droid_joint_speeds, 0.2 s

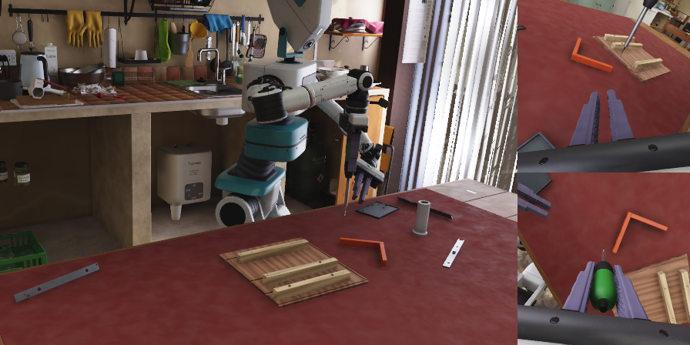R joints 100 72 -84 121 -79 102 28, 365 -315 241, 0 0 -100, 38 -93 0, 30. L joints 46 30 -79 100 -81 27 -20, 379 -133 82, 1 -92 -39, -84 -22 49, 14. Torso joints 349. Base. Camera 589 -1949 702, -29 91 -29, 95 31 5

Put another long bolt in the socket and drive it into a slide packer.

[-0.04, 0.38, 0.04, -0.07, -0.08, 0.05, -0.22, 1.00, 0.41, 0.10, -0.31, 0.17, -0.48, 0.06, 1.38, 0.86, 0.000, 0.000, 0.000, 0.00]
